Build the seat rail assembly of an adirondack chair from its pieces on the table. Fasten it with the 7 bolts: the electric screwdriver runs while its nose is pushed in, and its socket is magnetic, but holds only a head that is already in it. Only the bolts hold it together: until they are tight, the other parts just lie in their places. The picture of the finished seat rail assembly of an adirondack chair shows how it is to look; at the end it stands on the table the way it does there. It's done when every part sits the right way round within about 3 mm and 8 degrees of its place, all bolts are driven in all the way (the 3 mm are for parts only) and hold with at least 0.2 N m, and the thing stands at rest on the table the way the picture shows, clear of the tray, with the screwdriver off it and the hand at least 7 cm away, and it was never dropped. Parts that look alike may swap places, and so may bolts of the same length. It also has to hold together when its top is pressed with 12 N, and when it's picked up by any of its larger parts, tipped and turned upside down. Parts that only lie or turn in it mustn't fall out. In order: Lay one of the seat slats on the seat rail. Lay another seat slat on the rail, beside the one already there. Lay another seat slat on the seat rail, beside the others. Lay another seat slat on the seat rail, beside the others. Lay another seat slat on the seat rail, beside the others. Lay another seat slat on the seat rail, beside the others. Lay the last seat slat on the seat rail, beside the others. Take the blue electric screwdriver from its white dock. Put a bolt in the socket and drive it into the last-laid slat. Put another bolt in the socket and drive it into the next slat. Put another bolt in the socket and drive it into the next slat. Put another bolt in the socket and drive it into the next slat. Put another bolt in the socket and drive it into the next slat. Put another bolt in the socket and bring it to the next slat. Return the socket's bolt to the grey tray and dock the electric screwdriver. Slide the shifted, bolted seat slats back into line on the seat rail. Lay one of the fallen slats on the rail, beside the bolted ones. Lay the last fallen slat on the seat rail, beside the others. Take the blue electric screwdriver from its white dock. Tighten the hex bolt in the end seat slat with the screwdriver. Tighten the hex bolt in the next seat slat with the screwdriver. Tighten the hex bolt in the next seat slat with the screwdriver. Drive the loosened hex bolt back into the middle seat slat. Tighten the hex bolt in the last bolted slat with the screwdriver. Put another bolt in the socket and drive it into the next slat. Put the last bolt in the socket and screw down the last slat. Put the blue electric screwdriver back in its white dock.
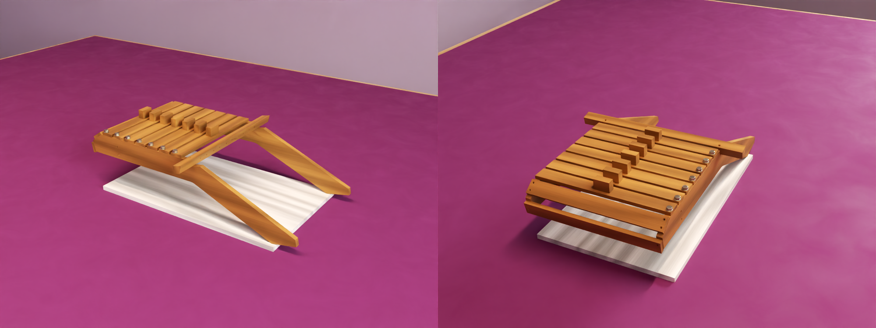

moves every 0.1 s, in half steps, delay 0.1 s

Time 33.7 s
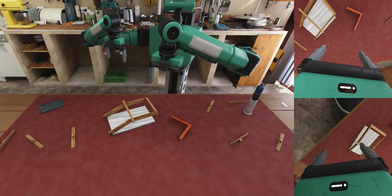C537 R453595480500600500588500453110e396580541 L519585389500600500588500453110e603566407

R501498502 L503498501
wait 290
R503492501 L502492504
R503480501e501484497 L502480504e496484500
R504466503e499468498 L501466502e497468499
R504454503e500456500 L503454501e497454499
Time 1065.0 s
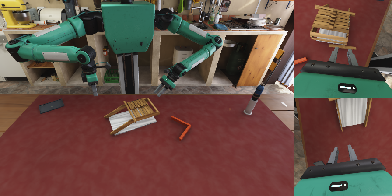C537 R429622426500600500541501409032e339569447 L517649463429563468459501591032e622586540

L488540503495500509500
L479542497
L477542493
L480538494
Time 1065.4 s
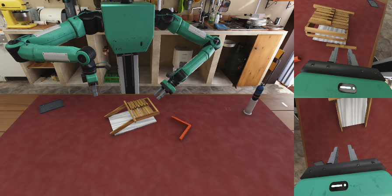C537 R429622425499600501541501409032e339569447 L514658463426557466459501591032e619592539

L484530494
L489516496
L496506500
L496502502
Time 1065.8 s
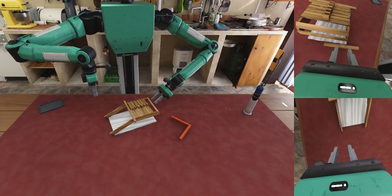C537 R429622425499600501541501409032e339569447 L512663462426557466459501591032e617595537

L496502502
L497502499
hold
L498500501
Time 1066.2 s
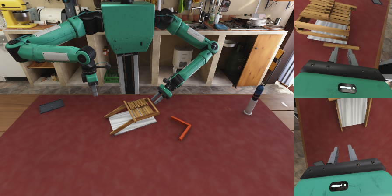C537 R429622425500600501541501409032e339569447 L511664461426558466459501591032e617596536

hold
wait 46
L498498501
L493502499500498500500e499504489
L486506494
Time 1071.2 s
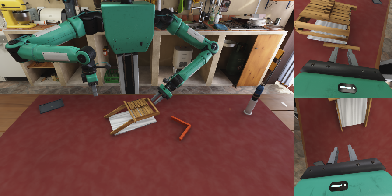C537 R429622425500600501541501409032e339569447 L511665461426558466458501591032e617596536

L480508490500498500500
L476510487500496500500
L474512488
L475512490500496500500
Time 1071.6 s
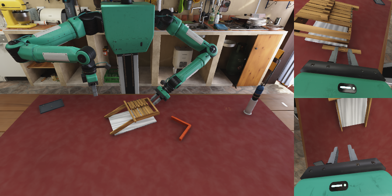C537 R429622425500600501541501409032e339569447 L506667458426557464457501590032e613602533

L479512493
L486512494
L490508498
L496504500
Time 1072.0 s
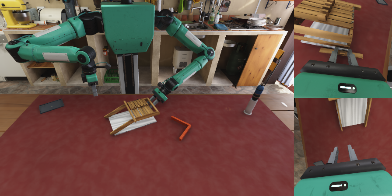C537 R429622425500600501541501409032e339569447 L502669457427557463456501590032e610606532

hold
L499498503
L499498503500500500492
hold
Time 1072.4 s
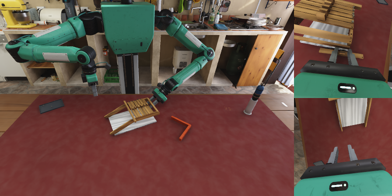C537 R429622425500600501541501409032e339569447 L502670457427557463456501590030e610606532

hold
hold
L499498503498500501484
hold
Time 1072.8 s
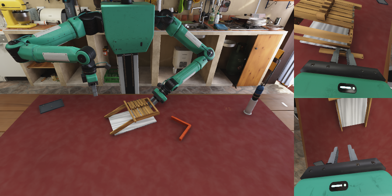C537 R429622425500600501541501409032e339569447 L502670457427557463456501590017e610606532

hold
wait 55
L501498502
L504496503
L510494506
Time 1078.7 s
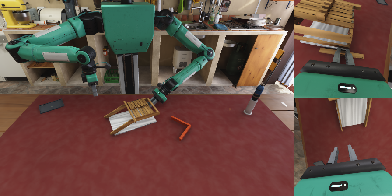C537 R429622425500600501541501409032e339569447 L502669457427557463456501590017e611606532

L516492510
L527490514
L534488515
L537482513
